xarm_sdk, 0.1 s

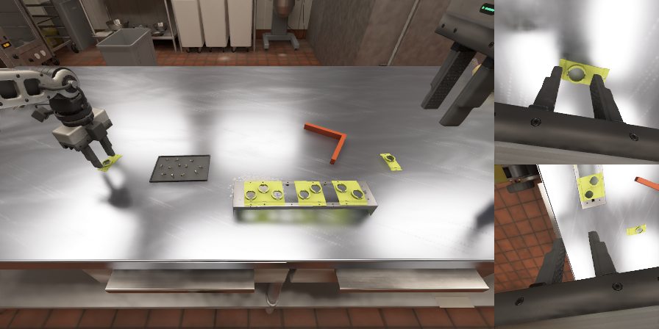R 376 -256 282, 0 0 -100, 100 1 0, 31. L 552 389 27, 0 0 -100, 96 -28 0, 38. Base. Head 0 45. Camera 121 0 431, 71 0 -71, 0 -100 0
right.set_servo_cartesian([376.0, -255.7, 282.3, 180.0, 0.1, 90.6])
right.set_gripper_position(241)
left.set_servo_cartesian([552.1, 388.8, 27.2, 180.0, -0.1, 73.8])
left.set_gripper_position(290)
base.move(0.0, 0.0, 0.0)
head.move(0.1, 44.9)

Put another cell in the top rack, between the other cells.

right.set_servo_cartesian([375.9, -255.5, 282.0, 180.0, 0.1, 90.6])
left.set_servo_cartesian([552.2, 388.8, 18.9, 179.9, -0.2, 73.8])
